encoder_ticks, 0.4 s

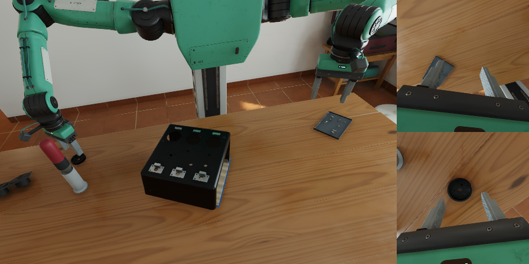R joints 44 106 -78 111 90 -56 -138, 313 -625 55, -1 1 -100, -59 -81 0, 68. L joints 106 58 -102 123 -82 86 34, 475 255 232, 0 -1 -100, -50 -87 1, 68. Torso joints 603. Camera 963 -194 624, -74 7 -67, 16 98 -8
2553,3258,1158,3315,3073,1411,483,68,3249,2709,887,3446,1112,3028,2431,68,603

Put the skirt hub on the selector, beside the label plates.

2536,3224,1136,3293,3044,1459,502,68,3249,2709,887,3446,1112,3028,2431,68,603
